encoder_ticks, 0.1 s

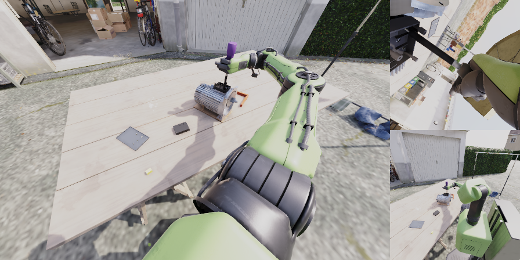R joints -7 89 44 86 -7, 459 -620 276, 100 6 -5, -6 100 -7, 0, tips 10 57 120, 19 44 118, 5 46 75, -9 35 64. Torso joints 562. Base. Head -48 50. Camera 102 -58 553, 43 -48 -77, -74 -67 0
1968,3059,2550,3022,1972,0,10,57,120,19,44,118,5,46,75,-9,35,64,562,0,0,2048,1502,2616

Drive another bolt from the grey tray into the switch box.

1970,3062,2549,3024,1976,0,20,83,105,21,34,113,6,45,72,-9,37,61,562,0,0,2048,1503,2616
